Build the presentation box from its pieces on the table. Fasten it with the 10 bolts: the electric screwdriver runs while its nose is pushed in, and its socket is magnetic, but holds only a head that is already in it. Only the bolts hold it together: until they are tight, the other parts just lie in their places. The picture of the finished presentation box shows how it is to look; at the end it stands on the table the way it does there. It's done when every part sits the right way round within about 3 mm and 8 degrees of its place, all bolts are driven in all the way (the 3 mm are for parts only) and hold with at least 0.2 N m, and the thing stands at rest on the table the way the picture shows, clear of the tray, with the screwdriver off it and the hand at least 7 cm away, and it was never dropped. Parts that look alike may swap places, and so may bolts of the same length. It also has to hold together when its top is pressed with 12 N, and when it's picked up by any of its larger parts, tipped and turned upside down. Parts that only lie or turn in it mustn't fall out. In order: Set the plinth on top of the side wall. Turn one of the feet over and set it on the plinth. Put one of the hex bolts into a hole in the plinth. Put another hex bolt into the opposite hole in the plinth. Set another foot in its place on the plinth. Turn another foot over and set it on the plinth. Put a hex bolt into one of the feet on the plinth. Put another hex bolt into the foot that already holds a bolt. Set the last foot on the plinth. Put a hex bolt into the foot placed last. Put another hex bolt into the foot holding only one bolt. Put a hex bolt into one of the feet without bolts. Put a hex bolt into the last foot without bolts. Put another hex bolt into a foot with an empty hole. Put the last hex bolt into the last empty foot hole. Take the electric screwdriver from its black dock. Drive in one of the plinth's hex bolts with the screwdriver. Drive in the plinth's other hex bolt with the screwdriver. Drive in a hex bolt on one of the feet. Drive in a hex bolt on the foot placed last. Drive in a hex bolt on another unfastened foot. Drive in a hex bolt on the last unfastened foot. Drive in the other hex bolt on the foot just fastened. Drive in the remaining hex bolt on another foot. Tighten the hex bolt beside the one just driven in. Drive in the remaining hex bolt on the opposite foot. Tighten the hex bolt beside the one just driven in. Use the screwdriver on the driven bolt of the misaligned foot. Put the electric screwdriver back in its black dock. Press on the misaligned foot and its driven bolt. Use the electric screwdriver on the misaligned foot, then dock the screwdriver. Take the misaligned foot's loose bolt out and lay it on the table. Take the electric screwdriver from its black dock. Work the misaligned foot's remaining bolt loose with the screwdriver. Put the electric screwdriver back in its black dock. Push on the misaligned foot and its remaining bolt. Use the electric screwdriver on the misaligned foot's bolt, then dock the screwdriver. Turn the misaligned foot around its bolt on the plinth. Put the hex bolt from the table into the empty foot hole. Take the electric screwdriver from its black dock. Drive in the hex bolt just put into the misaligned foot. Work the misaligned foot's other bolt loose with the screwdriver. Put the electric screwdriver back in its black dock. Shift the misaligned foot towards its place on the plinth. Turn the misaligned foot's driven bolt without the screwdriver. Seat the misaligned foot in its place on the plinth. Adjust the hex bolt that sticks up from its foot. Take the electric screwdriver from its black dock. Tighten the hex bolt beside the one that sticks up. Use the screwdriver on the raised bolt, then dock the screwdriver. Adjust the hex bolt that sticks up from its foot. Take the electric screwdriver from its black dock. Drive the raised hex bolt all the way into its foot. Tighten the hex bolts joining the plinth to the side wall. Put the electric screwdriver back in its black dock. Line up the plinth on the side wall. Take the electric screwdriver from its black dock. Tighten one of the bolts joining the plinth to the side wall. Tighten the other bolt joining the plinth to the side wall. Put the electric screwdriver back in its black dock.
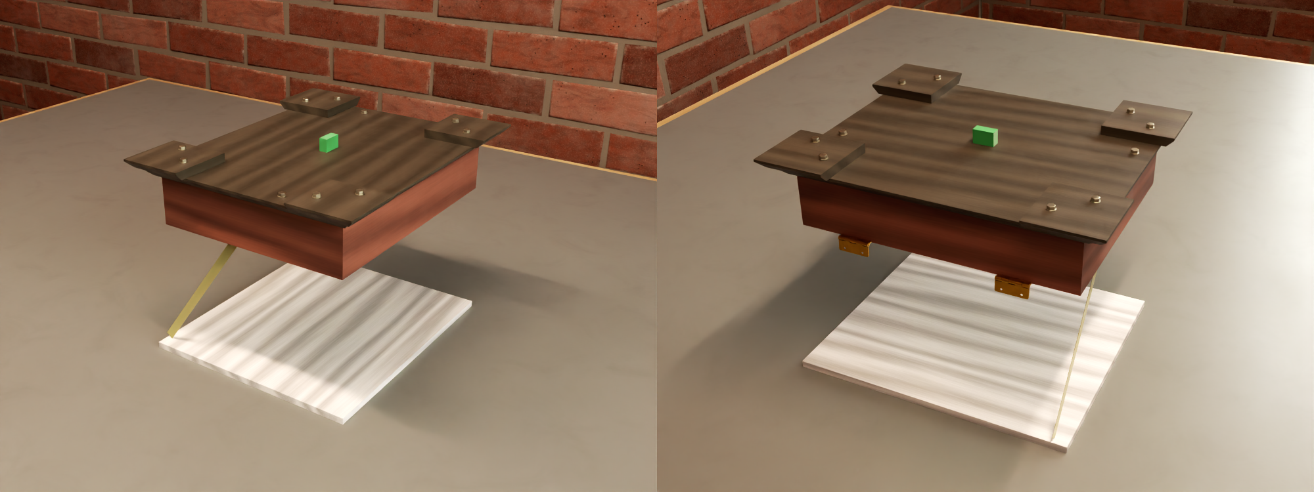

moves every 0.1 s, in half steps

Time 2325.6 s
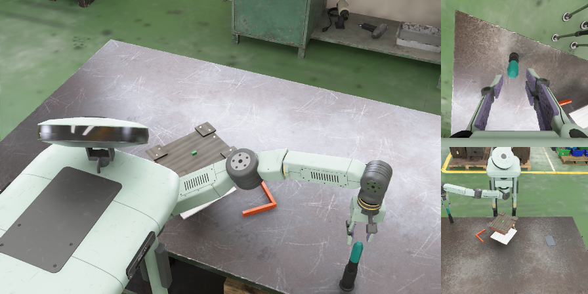C544 R595793468501600500400501505044e513755498

R456496548498460500500
R442498565498448500500
R434500574498440500500
R428502579500434500500e436484600
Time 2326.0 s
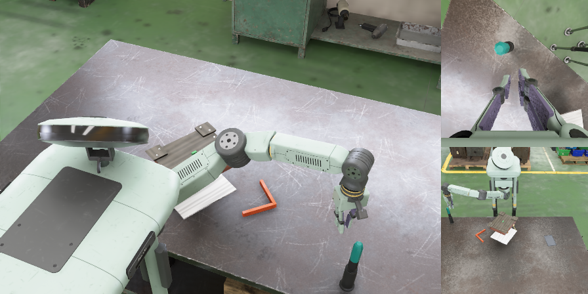C544 R584793480501600500404501472016e504751517

R426502580500432500500
R426500580498432500500e432496587
R426500578498434502500e435510582
R426502578498434502500
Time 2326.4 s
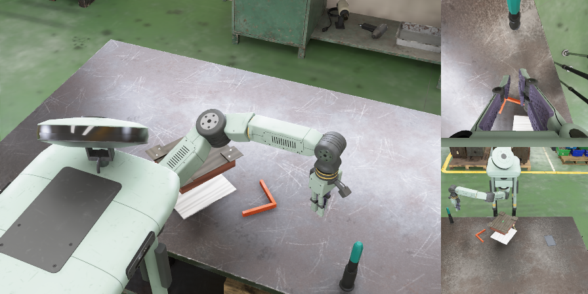C544 R571793494502600500424502435016e490750536

R426504580498432502500e424502566
R425504582498432502500e424514564
R425504582498432502500
R426504580500434502500
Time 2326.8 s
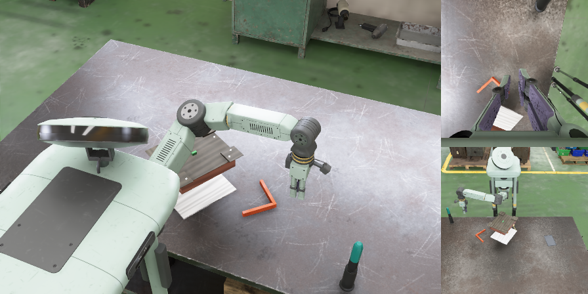C544 R555794512501600500468501405016e474751550

R426502580500434502500
R428502577498434502500e412494533
R429504581498432500500e417516539
R430504577500434500500e425524533
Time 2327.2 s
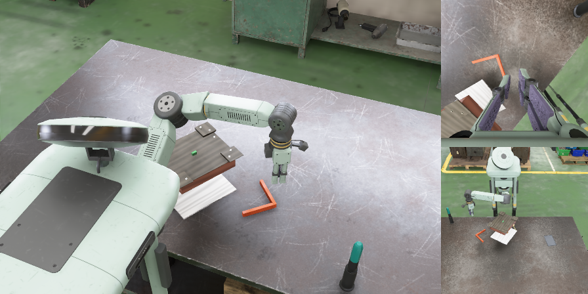C544 R540794529501600500515500401016e455750558

R430504579500434502500
R430504577500434502500
R428504579500434502500
R428504577498434502500
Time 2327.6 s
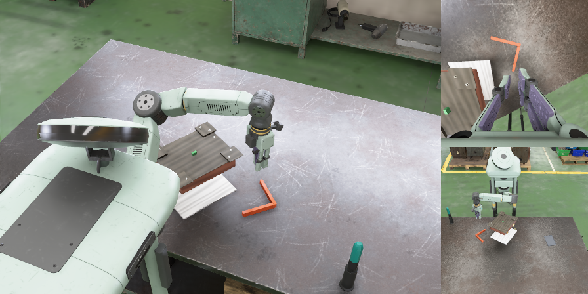C544 R525795545501600501559500419016e437751561

R428502577498434500500
R428502579500434500500
R426504580500434502500e428504494
R428504579500436502500e440524502
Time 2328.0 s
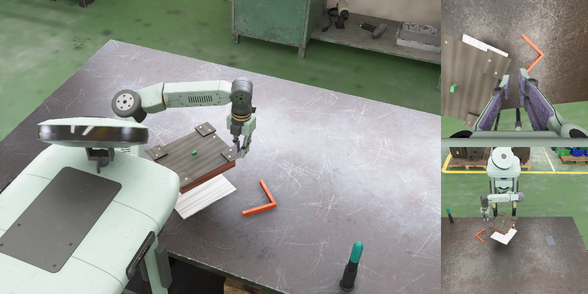C544 R511796561500600500589500455016e421750560

R428504579500434502500
R428504579500434500500
R428504579500434500500e447498487
R428504579500434502500
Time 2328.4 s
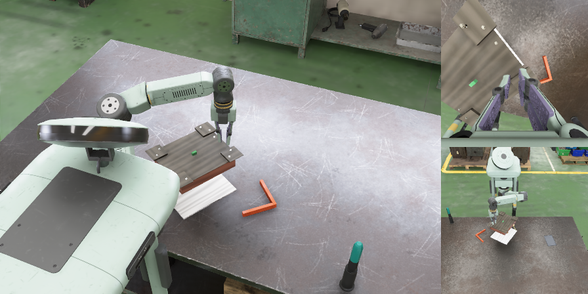C544 R496796578501600499600499500016e409753559

R429504581500434502500
R434504574502438502500
R437504568502442502500
R447506556500452500500
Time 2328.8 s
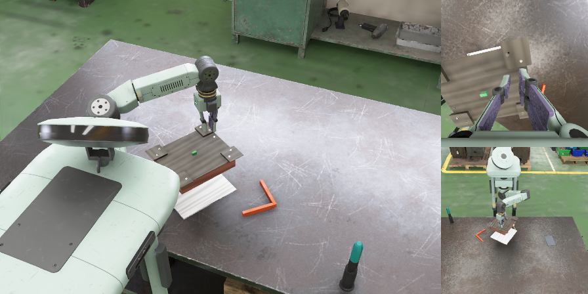C544 R482797594500600500589501545016e402751556

R464508539500466500500
R480506524502480500500
R492504512502492502500
hold
